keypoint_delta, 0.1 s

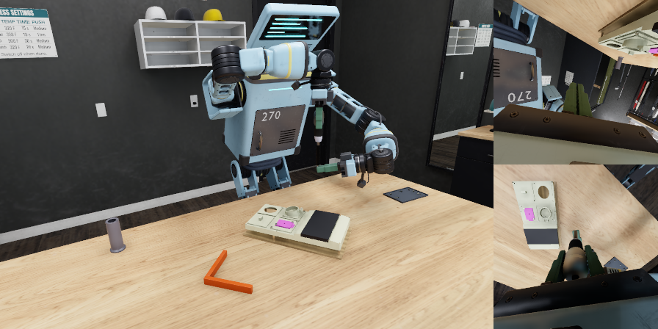R 243 195 1013, 0 100 0, 26 0 97, 34. L 252 360 1010, -93 19 30, -31 0 -95, 2. Base. Camera 1294, -2 31 95, 100 5 0

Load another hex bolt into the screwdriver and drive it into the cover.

R500499500509501533491501467 L500500500500499505498499496 B500500500
